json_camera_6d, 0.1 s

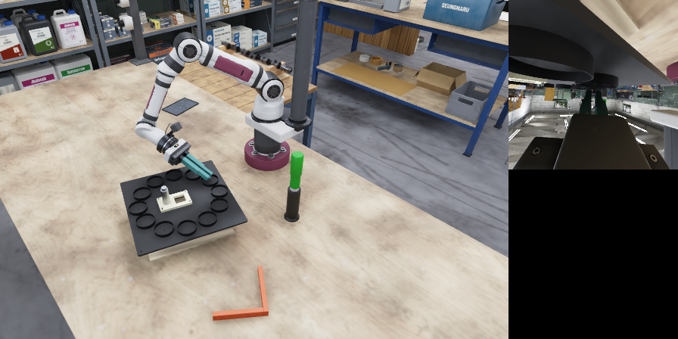R -145 16 1123, 79 60 -7, 47 -54 69, 6. Camera 810, 1 -79 -61
{"arm": {"position": [-0.145, 0.016, 1.123], "rotation": [-0.381, 0.584, 0.716, 0.472, -0.543, 0.694], "gripper": 0.006}}

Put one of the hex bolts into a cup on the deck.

{"arm": {"position": [-0.145, 0.017, 1.125], "rotation": [-0.342, 0.597, 0.726, 0.471, -0.559, 0.682], "gripper": 0.004}}
